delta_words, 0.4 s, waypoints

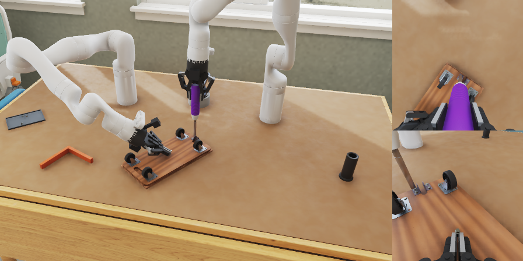R -112 828 1049, 76 64 10, 13 0 -99, 2. L 0 657 1165, -6 100 -2, 97 5 -22, 35. Camera 868, 0 57 82, 100 0 0

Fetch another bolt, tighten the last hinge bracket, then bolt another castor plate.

R down 4 tipaway 0 close 2 L left 10 up 6 near 10 tipaway 0 close 9
